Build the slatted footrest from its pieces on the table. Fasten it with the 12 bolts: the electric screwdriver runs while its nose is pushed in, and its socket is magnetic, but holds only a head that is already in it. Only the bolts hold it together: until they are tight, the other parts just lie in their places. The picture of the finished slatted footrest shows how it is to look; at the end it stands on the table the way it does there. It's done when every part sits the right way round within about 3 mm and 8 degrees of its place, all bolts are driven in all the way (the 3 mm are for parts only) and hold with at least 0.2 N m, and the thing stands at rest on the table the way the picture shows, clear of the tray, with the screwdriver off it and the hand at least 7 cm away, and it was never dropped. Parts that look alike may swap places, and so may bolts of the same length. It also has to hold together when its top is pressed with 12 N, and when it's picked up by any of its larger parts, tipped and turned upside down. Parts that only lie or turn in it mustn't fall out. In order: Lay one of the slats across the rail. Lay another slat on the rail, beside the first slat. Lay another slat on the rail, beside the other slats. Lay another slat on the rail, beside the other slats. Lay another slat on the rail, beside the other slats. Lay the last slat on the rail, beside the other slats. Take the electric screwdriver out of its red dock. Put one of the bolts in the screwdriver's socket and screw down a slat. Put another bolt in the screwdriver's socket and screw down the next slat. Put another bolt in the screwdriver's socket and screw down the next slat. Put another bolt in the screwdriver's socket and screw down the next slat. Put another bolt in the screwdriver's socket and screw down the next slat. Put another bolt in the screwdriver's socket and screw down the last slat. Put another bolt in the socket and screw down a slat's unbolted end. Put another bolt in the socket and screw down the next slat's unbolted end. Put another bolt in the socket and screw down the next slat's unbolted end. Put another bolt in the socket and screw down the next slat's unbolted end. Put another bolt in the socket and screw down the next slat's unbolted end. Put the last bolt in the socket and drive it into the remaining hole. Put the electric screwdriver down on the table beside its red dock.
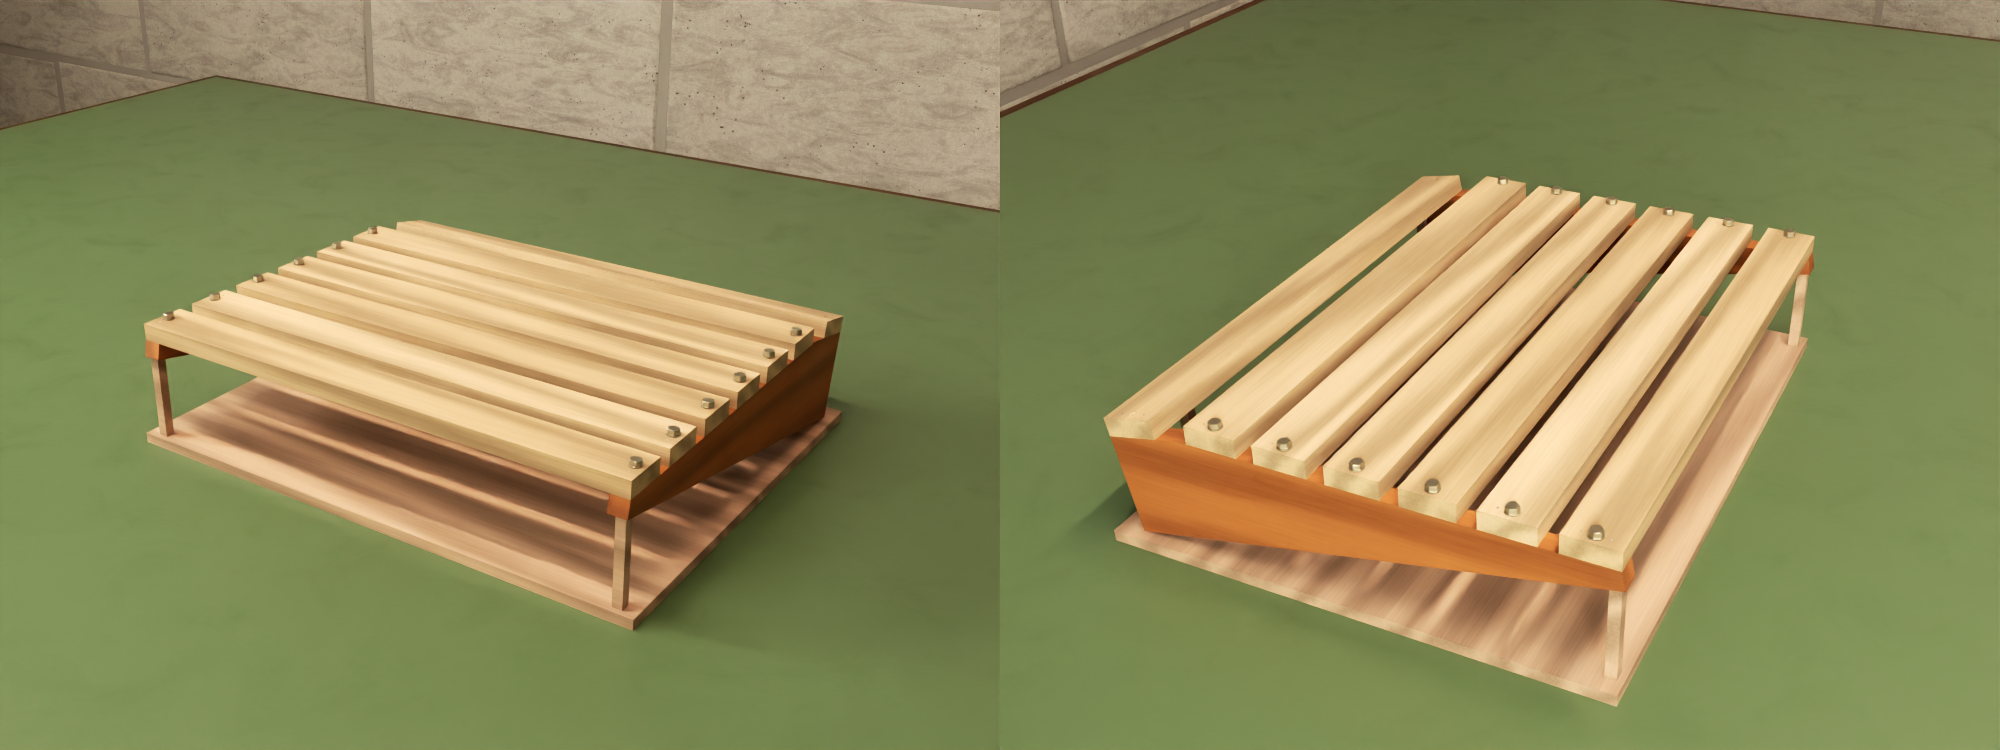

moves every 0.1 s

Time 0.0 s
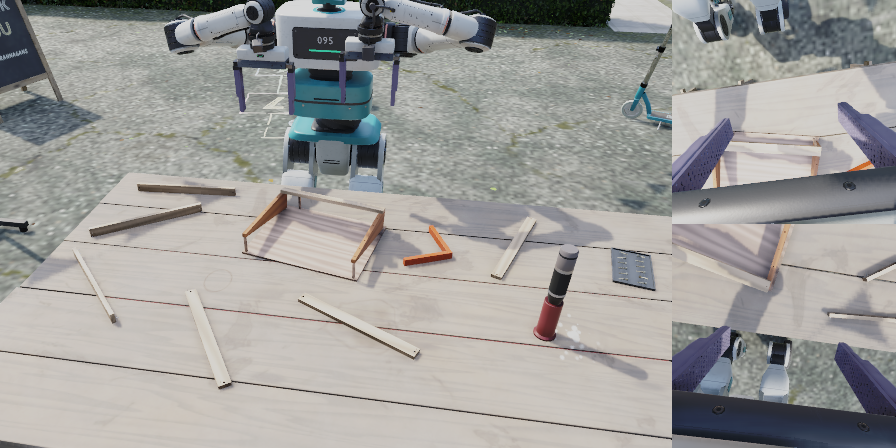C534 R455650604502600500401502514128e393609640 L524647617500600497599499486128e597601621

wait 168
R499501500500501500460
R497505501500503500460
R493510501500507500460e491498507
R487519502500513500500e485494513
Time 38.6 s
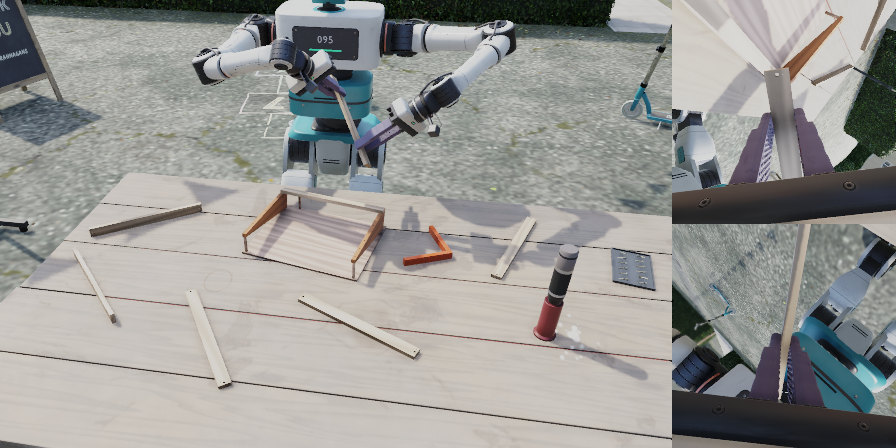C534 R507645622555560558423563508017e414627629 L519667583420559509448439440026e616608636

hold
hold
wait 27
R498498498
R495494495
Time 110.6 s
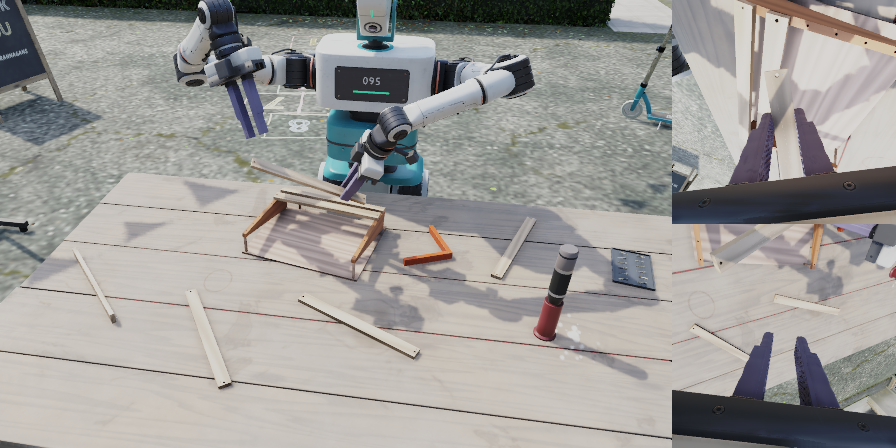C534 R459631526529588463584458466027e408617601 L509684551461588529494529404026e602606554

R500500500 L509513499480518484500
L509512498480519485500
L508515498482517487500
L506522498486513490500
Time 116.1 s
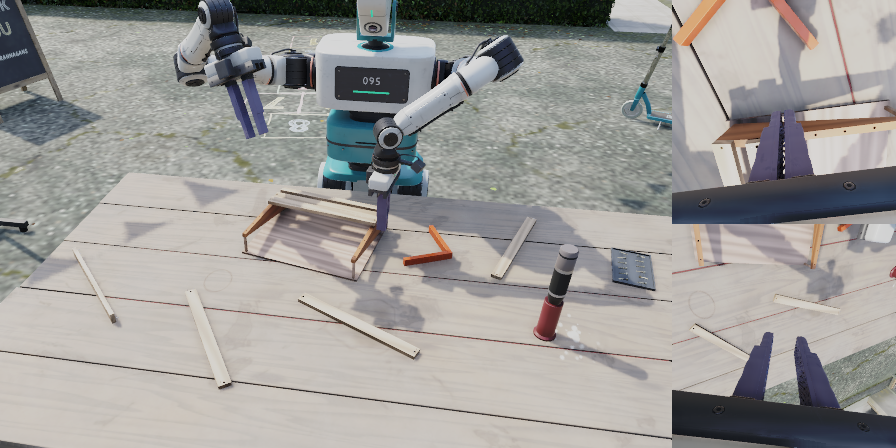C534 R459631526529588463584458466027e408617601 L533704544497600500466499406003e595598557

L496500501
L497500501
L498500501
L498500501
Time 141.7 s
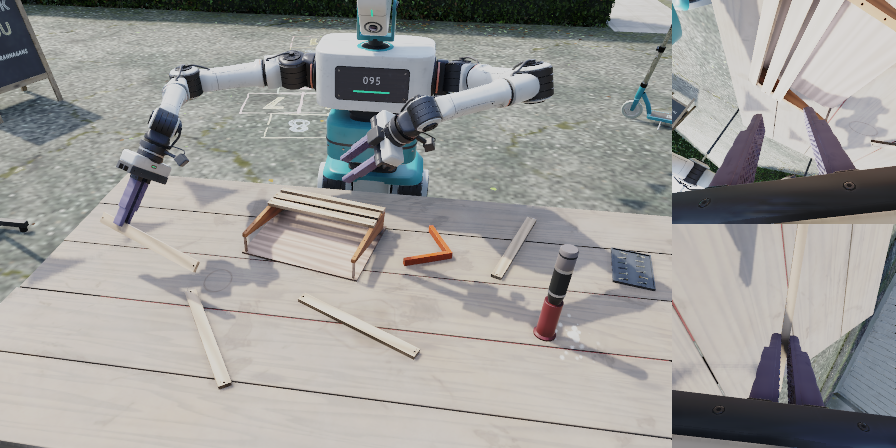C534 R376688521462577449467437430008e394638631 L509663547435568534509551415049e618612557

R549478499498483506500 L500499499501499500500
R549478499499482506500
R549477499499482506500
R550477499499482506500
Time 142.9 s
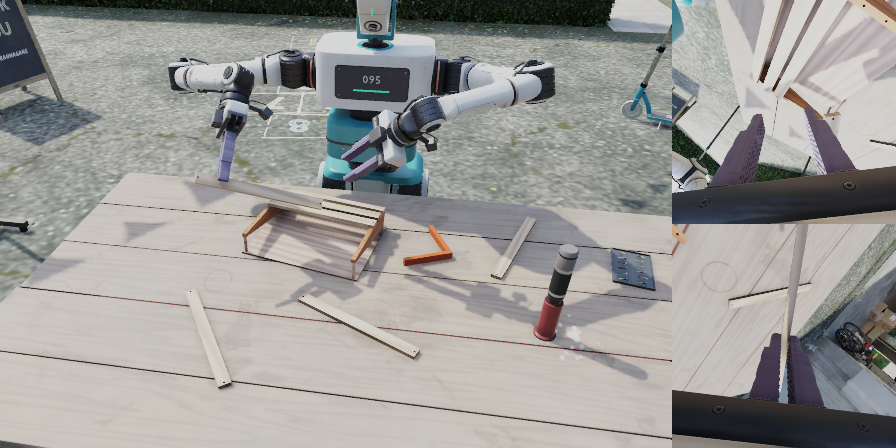C534 R438659523491565424540433438008e395633628 L509663547435568534510552415049e618611557

R550477502499483507500
R551478502498483506500e507491477
R547479502498484505500 L502498498504497502500
R542481502498485505500 L503495494509492505500
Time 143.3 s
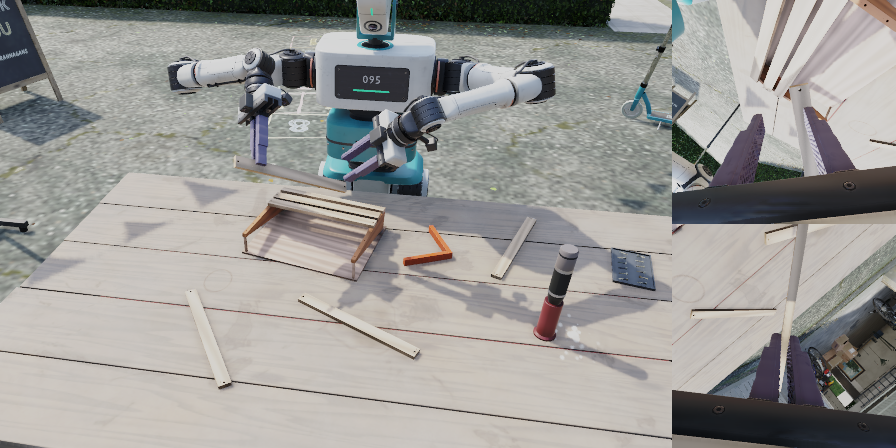C534 R462649524505563422563437454008e398630617 L509662546434566534511554417049e619612557

R532486501499488504500 L501498495509491504500
R521491500499493502500 L496503501505496502500
R509495500500497501500 L494504503
R503498500500499500500
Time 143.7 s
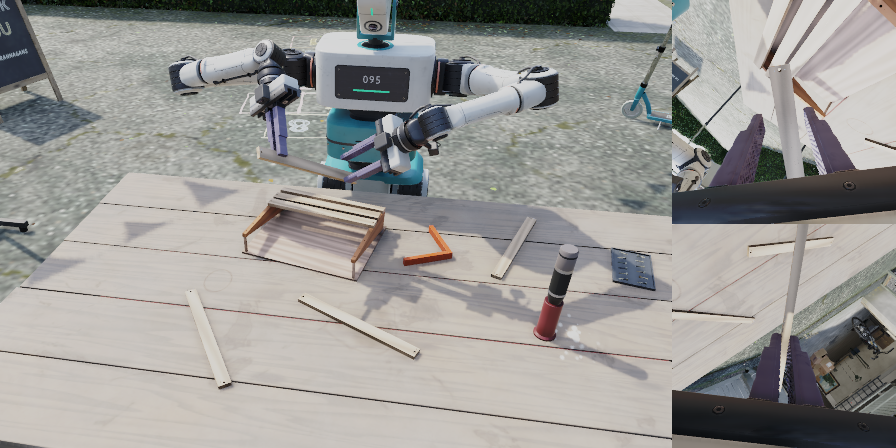C534 R471644525512562423571440463008e400628611 L509662546428561534515561422049e621615557

L500501501
hold
hold
hold
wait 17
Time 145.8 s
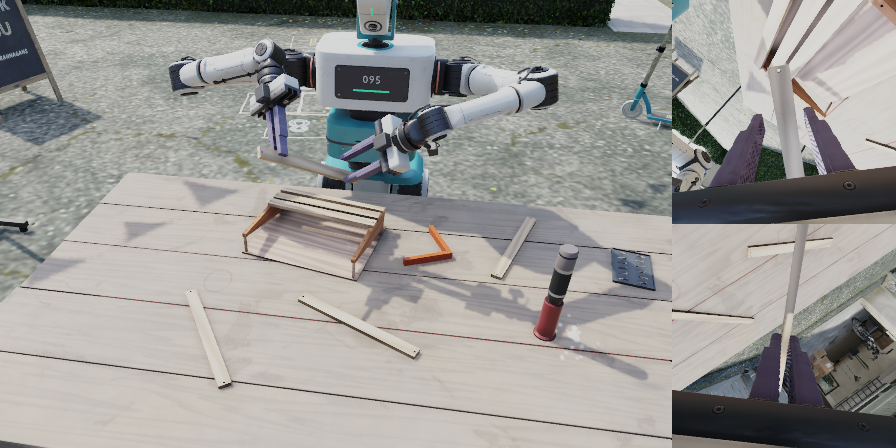C534 R472644525512562422571440463008e400628611 L509663546428561534515561422049e621615557

L498503501
L496506502
L494508503500499499500
L493508503
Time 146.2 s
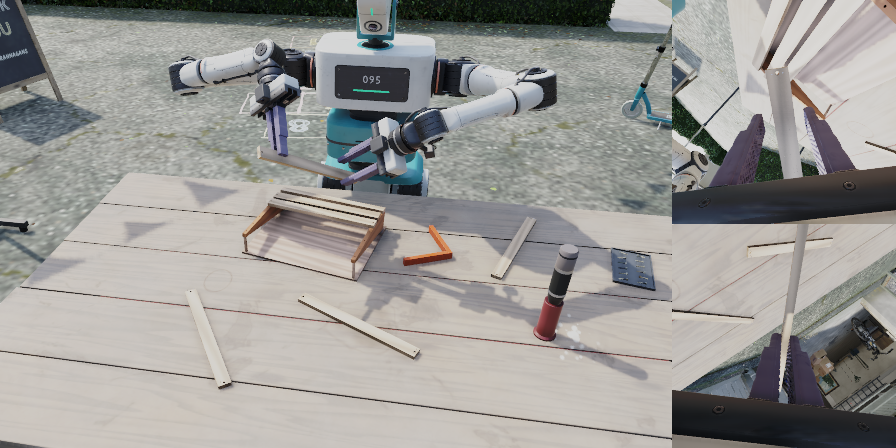C534 R472644525512562422571440463008e400628611 L507665547428561534515561423049e620615556

L493506503
L494505503501500500500
L497503502
hold
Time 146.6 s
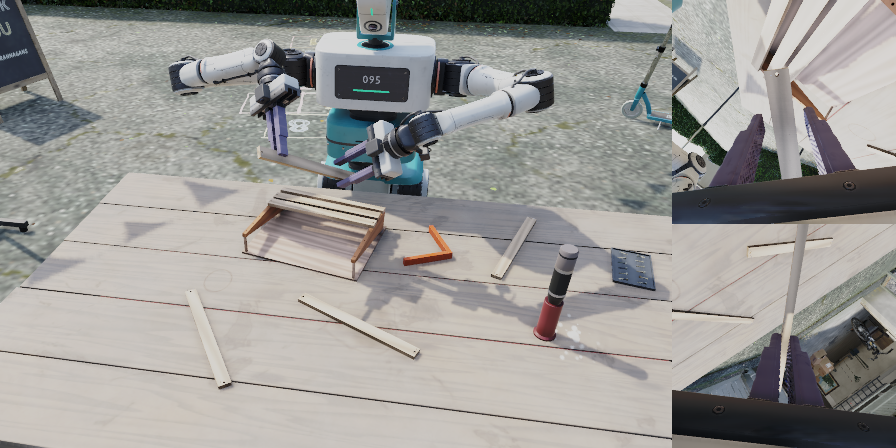C534 R472644525512562422571440463008e400628611 L505667548429561535516562423049e618616555

L500500500500500500467
hold
hold
hold
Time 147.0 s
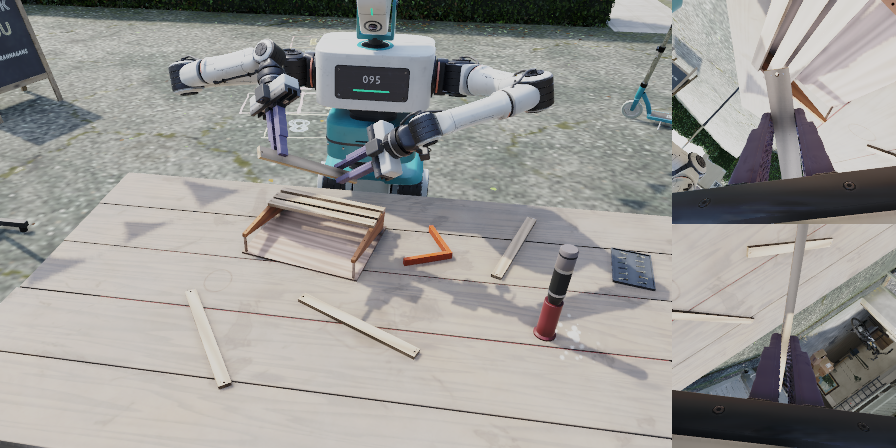C534 R472644525512562423571440463008e400628611 L505667548429561535516562423026e618616555

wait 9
R500500500500500500518
hold
hold
hold
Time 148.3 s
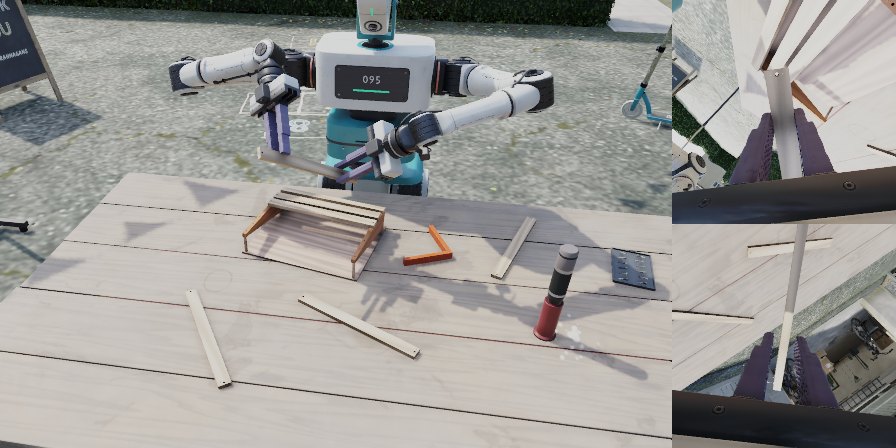C534 R472644525512562423571440463026e400628611 L505667548429561535516562423026e618616555

hold
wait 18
R500500501
R499497504 L500503496
R498493509 L501507492499500500500
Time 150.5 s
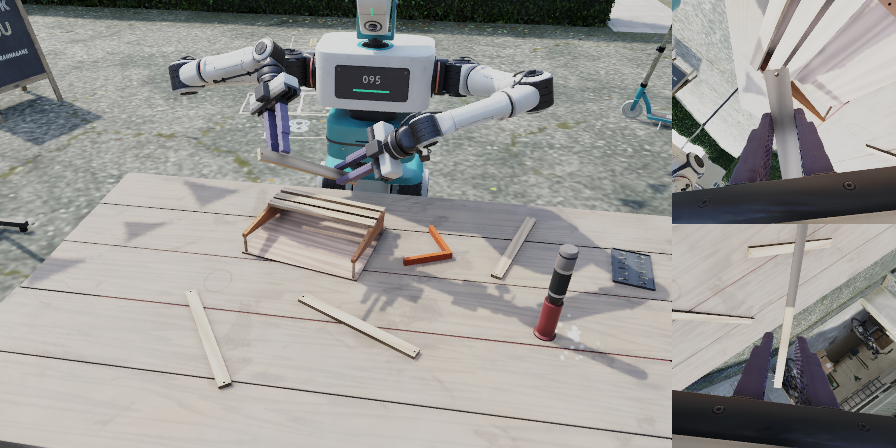C534 R471643526512562423571440463026e400628611 L505668547429561534516562423026e618616555

R494486517 L503512490496504497500
R488480524 L504516491492508494500
R478480521 L504519495487513490500
R470484513 L505520499483517487500
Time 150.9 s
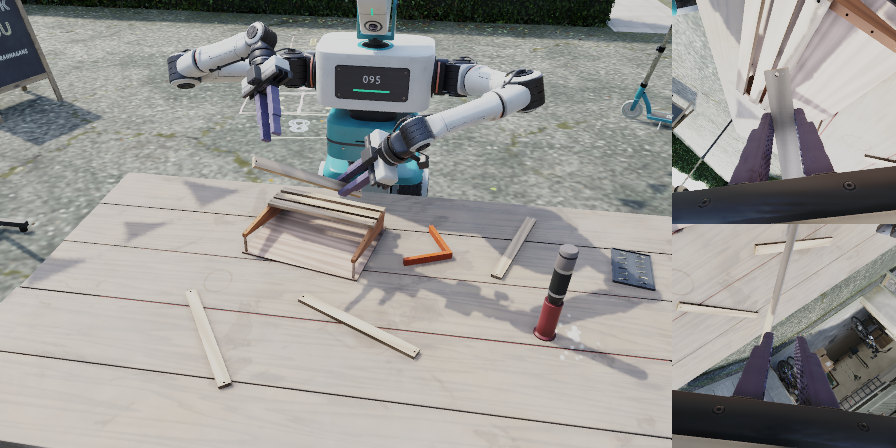C534 R466637534512562422571440463026e397626619 L506674544438571535511552415026e611615553

R473489506 L506519500481518485500
R482494503 L507519499480519485500
R492497501 L507518498480519485500
L507518498481519485500
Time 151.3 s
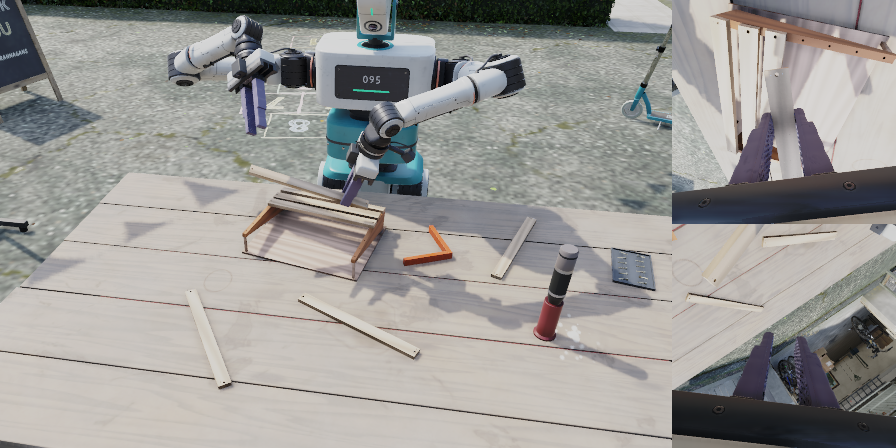C534 R458633535513562423571440463026e395627627 L509683543469592523490521403026e598607553

L506517499481519485500
L506517498481518485500
L505521498484515488500
L503525499489511492500
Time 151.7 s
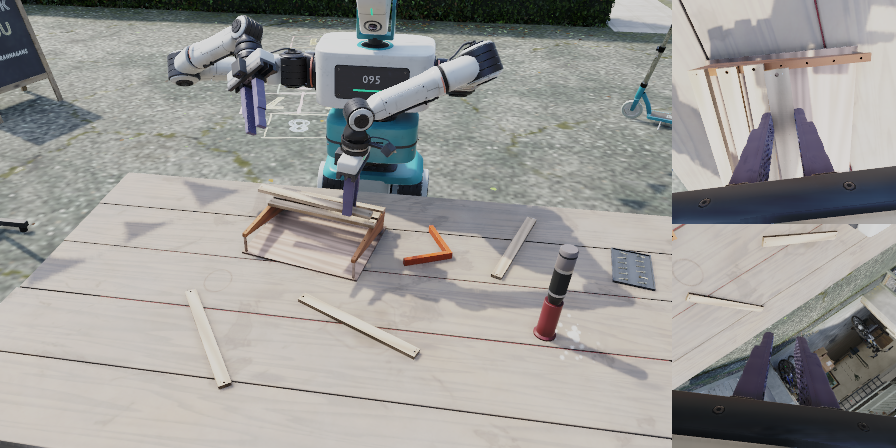C534 R458633535512562423571440463026e395626627 L511692542493600504468501405026e584600555

L502522499495506496500
L501516500
L500508500500500500500
hold
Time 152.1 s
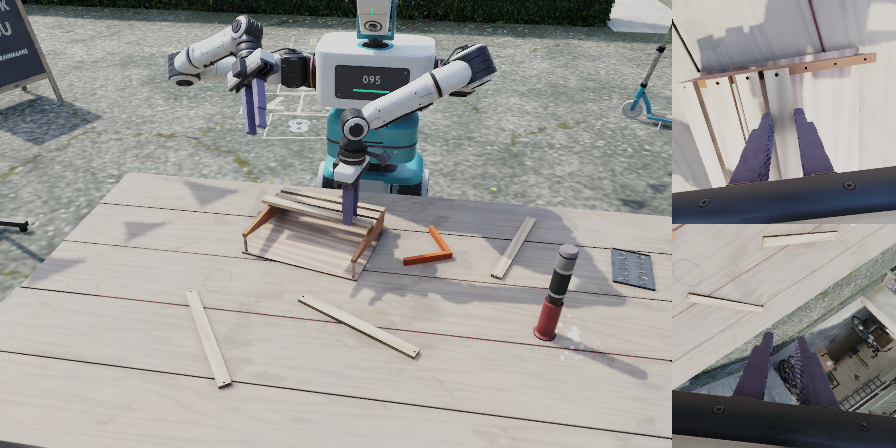C534 R458633535512562423571440463026e395626627 L512698542495600501465499406026e580602555

hold
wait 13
L500501500
L501505500499499499500
L502507499499499498500
